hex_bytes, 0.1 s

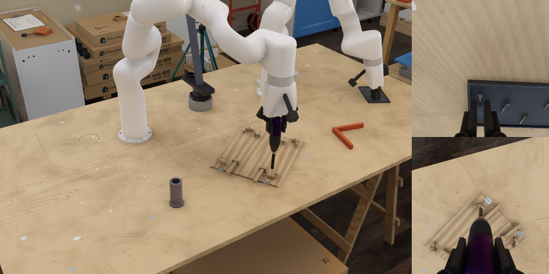R 215 764 1260, 1 100 1, -95 1 -32, 35. L 720 944 1817, 25 97 2, -8 0 100, 8. Camera 983, 0 54 84, 100 0 0

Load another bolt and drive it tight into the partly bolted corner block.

80180180E800800800FEA7FF804809800800800E61
